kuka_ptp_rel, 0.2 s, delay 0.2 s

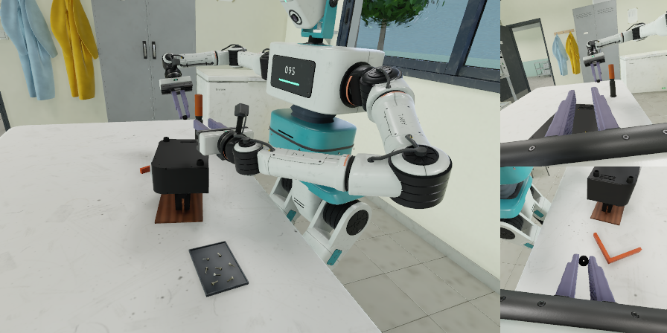R joints 77 95 -84 86 -45 92 -92, 330 -438 938, -1 70 -72, 99 -11 -12, 18. L joints 64 54 -83 113 -10 31 -102, 400 -24 1022, 0 -100 -1, -100 0 0, 30. Torso joints 328. Base. Camera 676 717 1257, -46 -79 -41, -88 48 6

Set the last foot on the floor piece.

R: PTP_REL {A1 -0.83, A2 -1.47, A3 0.25, A4 4.39, A5 4.74, A6 -4.41, A7 1.71}
R: GRIP(0.2)
